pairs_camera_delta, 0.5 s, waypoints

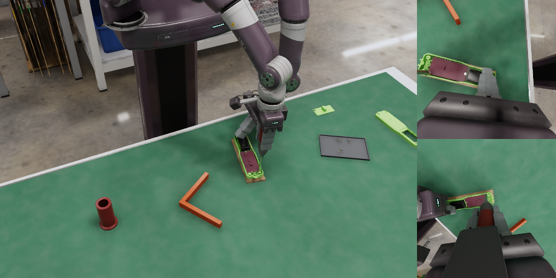R 151 4 1120, -2 71 70, 21 69 -69, 32. L 101 -16 1274, -56 70 44, -30 -66 69, 0. Base. Camera 1682, 1 -72 -69

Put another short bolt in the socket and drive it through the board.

R: position x=+1 y=+5 z=+4 rotation rx=-0.1 ry=+0.0 rz=-0.1 grip=-10 | L: position x=-1 y=+3 z=+4 rotation rx=+0.2 ry=+0.2 rz=-0.2 | base forward=+0 left=+0 turn_left=+0.0
